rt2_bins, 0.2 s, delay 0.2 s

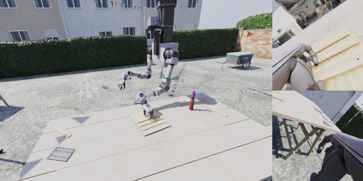R 496 -210 68, 12 13 -98, 79 59 17, 32, tips 15 14 110, 24 78 111, 5 44 74, -11 40 66, -27 37 59. L 447 441 16, -1 17 -98, 20 -96 -17, 26, tips 15 -18 109, 23 -74 109, 5 -44 74, -11 -40 66, -27 -38 59. Base. Camera 887 1286 734, -33 -85 -41, -92 39 -5

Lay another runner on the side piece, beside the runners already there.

0 128 128 128 128 128 128 169 128 128 128 128 128 128 128 128 128 128 128 128 128 128 128 128 129 128 128 128 128 186 128 128 128 128 128 128 128 128 128 128 128 128 128 128 128 128 128 128
